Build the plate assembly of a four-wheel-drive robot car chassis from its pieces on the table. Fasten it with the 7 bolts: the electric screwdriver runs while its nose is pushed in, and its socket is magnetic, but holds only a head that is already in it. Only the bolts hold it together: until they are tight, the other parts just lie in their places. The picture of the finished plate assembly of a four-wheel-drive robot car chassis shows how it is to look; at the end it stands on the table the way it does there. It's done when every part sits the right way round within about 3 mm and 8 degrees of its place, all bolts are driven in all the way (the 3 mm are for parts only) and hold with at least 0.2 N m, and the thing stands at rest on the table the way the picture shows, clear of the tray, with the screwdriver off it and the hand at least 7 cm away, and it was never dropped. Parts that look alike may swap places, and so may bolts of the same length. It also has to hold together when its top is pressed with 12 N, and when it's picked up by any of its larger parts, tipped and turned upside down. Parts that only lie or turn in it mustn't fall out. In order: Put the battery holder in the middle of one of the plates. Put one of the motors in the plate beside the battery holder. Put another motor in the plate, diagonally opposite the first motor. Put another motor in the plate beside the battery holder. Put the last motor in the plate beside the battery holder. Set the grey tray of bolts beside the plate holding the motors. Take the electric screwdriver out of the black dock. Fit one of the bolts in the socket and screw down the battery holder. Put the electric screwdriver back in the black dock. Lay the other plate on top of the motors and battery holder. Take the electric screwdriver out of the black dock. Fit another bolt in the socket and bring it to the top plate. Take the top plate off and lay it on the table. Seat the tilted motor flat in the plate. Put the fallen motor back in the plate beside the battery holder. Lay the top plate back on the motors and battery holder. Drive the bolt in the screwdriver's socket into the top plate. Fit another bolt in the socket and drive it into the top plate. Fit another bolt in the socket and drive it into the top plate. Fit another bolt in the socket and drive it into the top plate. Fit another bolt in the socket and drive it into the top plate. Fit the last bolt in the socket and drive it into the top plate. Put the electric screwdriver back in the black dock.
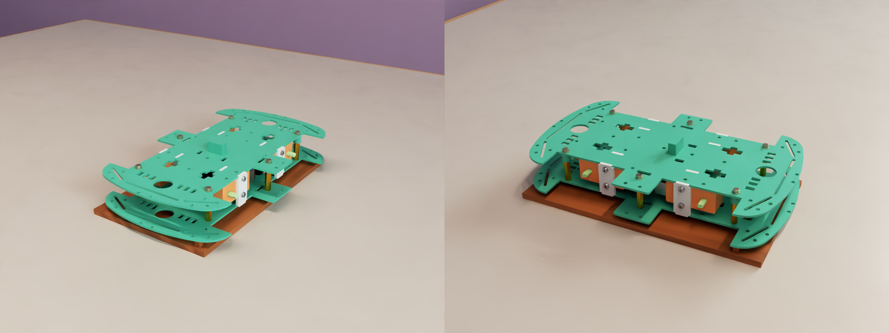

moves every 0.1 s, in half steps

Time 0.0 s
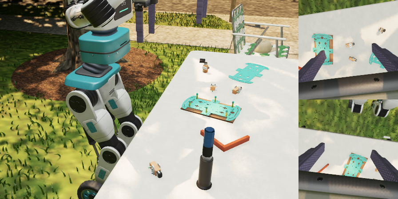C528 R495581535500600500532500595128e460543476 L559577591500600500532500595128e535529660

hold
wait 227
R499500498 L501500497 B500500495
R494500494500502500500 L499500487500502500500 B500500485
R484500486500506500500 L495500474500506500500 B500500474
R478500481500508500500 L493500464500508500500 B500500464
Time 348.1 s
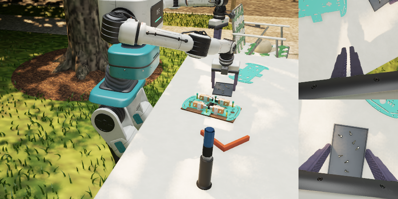C528 R594664586511594532595500467097e543581507 L593631643500600500429500430009e535571690

hold
hold
hold
R501500497
R501496497
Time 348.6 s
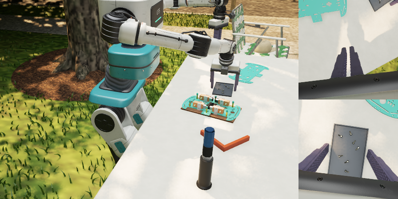C528 R594664586511594532595500467106e543581507 L593631643500600500429500430009e535571690

R501484497
R499468498
R497456495
R496446491
R496448491
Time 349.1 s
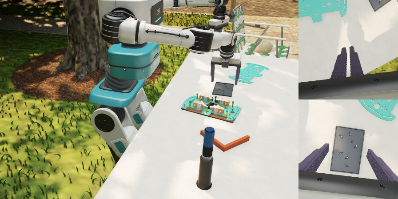C528 R594654585511594532595500467106e545575503 L593631643500600500429500430009e535571690

R498460494
R499476498
hold
hold
hold
hold
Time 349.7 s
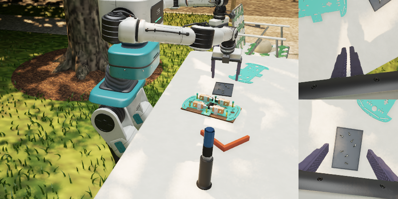C528 R594649584511594532595500467106e545572501 L593631643500600500429500430009e535571690

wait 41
R501500497500500500470
R498494494498502501500 L500498493500494500500
R497484488498506501500 L498496482500488500500
R491472475498510504500 L497494466500478500500
R486462459499514506500 L496494450500470500500
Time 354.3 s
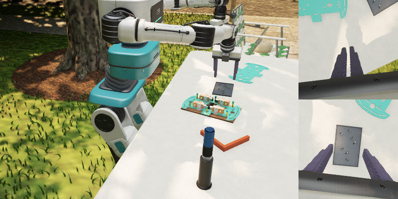C528 R592645581511595530593501463075e545569498 L592630639500600500436500423009e537573688

R481452445498516508500 L496496434500466500500e538522473
R478448436497518509500 L493498423500464500500
R476450430497520509500 L491506420500464500500
R475454424498520508500 L491512420500466500500
R475458421497518507500 L493516419500466500500
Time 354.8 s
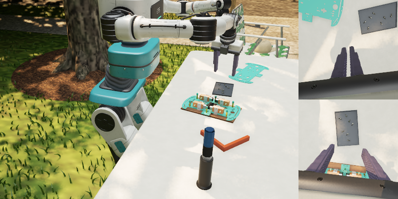C528 R587633565510596526586505449076e542559481 L591631621500600500462500407009e549581678

R474462419495516508500 L491518416500468500500e549524450
R474466419495516508500e470470438 L492522417500468500500e546512449
R475468416497516507500 L493526419500468500500
R474470415497516507500 L492534422500468500500e535518447
R473472413495516508500 L490542425500468500500e532514451
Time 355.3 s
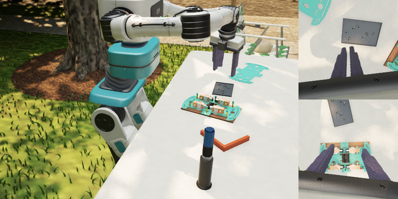C528 R579622539509597522575508434076e532552462 L589638596499600501496501400009e561587663

R473472413497516507500 L493546431499468498500
R471474414497516507500 L497550436499468498500
R471476414497516507500e449482450 L496548446497470499500
R472480416497514507500 L497544462499474498500
R475482416496514505500 L497534476500482500500
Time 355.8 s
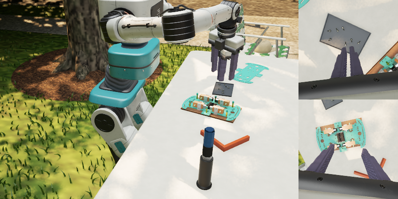C528 R572615515507598519563510423076e518549446 L587651580500600501525501403009e565594651

R476484418496514505500 L498522482500488500500
R475484416496514505500 L499512491
R474486415496514505500
R474486415496516505500
R472486416496516505500 L500500500
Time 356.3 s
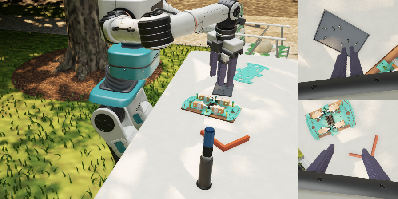C528 R564611492505599515551510415076e502549436 L587654578500600501530501405009e565596649

R471486414496514505500e443498475
R470486412496516505500
R470486412495516503500
R473486413495516503500
R474488412496516505500
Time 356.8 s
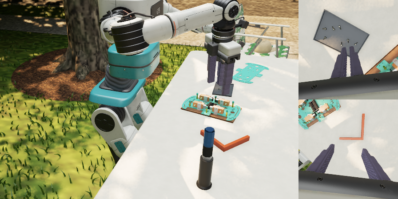C528 R557607470504599512539509408076e486551430 L587655578500600501530501405009e565596649

R475492409496518505500
R473492410493518504500
R472492411493518504500
R472494411495518503500
R472496411495520503500
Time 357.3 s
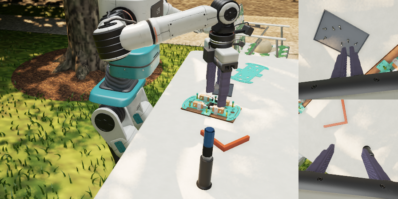C528 R549604443502600507520507402076e474554427 L587655578500600501530501405009e565595649

R471500414493522504500
R473502417493524504500
R477504424492524503500
R478506433492522503500e484498501
R484504453494516502500
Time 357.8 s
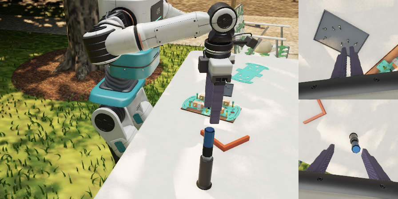C528 R541605421500600502498502400076e469555427 L587655578500600501530501405009e565596649

R491502470496510500500
R496502486
R498500497500502500500
R500500500
hold
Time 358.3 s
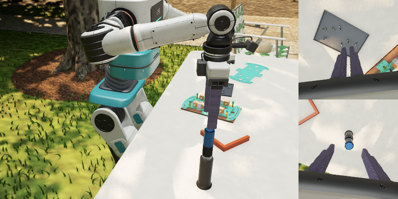C528 R540605417500600500493500400076e468555427 L587654578500600501530501405009e565596649

hold
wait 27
R500500500500500500476
R500508500
R502520499500502500500
R501536497
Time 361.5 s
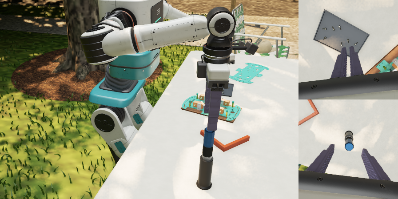C528 R540607417500600500493500400076e467556427 L587654578500600501530501405009e565596649

R501550497500504500500
R503560498
R504566500502502499500
R503570501
R501568502
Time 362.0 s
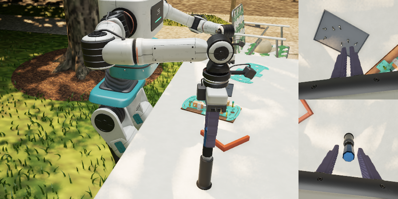C528 R541624417500600501490501400052e467559427 L587654578500600501530501405009e565596649

R498558501
R497546499
R499530498
R501516497
R502506499
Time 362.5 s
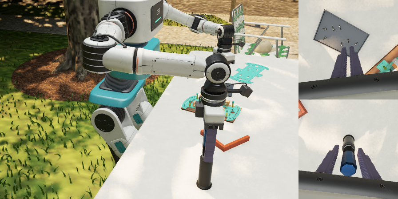C528 R541636416500600501490501400052e467561427 L587654578500600501530501405009e565596649

hold
R500500500500500500460
R500500500500500500460
R500500500500500500460
R500500500500500500460
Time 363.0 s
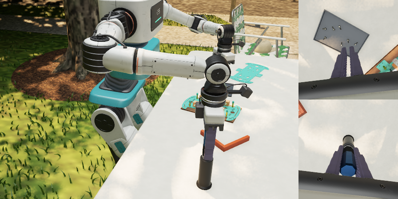C528 R541636416500600501490501400028e467561427 L587654578500600501530501405009e565596649

R499500503500500500490
R499500503500500500490
R501500502500500500490
hold
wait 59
L500502500
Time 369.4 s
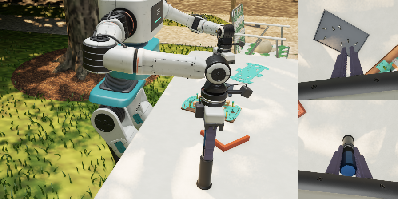C528 R541636416500600500490500400028e467561427 L587654578500600501530501405009e565596649

L503508501
L504518500
L507528500
L508532502
L506528501
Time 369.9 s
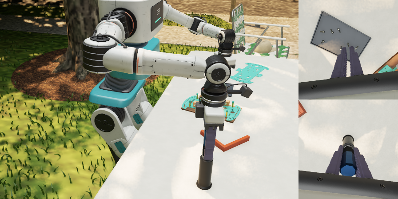C528 R541636416500600500490500400028e467561427 L589660578500600501530501405009e565598648

L502522499
L500518500
L500514500
L499508498
L499504498
hold
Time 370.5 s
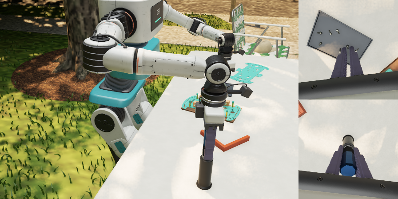C528 R541636416500600500490500400028e467561427 L589664578500600501530501405009e564599648

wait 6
L500504500498500501491
hold
L500504500500500500500
hold
hold
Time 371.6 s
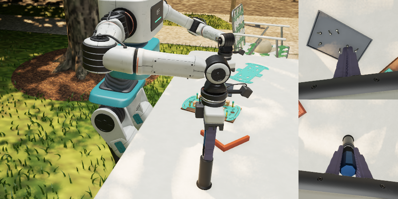C528 R541636416500600500490500400028e467561427 L589664577500600500530500405002e564599648

hold
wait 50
L498502501
R501498502 L498498501
R501494502 L500492500
R500482500 L503480501497510499500
